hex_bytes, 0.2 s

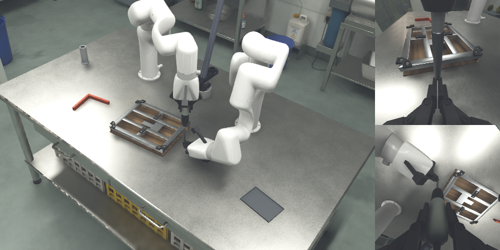R 26 970 1229, 1 100 0, -100 1 5, 31. L 43 1177 1212, -66 41 64, 70 0 72, 2. Camera 1989, 2 66 75, 100 -3 0

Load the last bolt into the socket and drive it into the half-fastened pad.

8008008007FF803A0CFFF8058007FE800800800FFF
